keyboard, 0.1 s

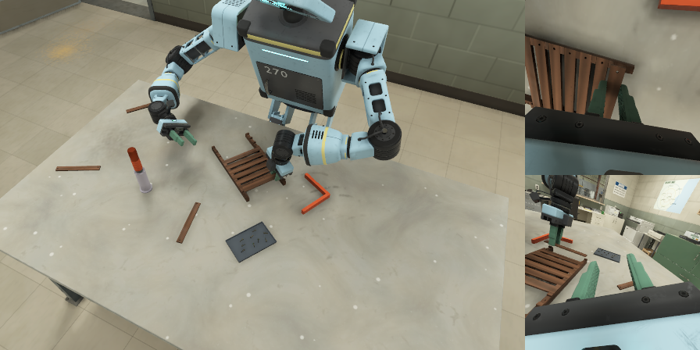R -273 952 965, 64 0 -77, -67 -50 -55, 46. L 50 1060 900, -11 98 19, 48 22 -85, 20. Base. Camera 1118, 0 76 65, 100 0 0

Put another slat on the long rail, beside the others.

L> x20
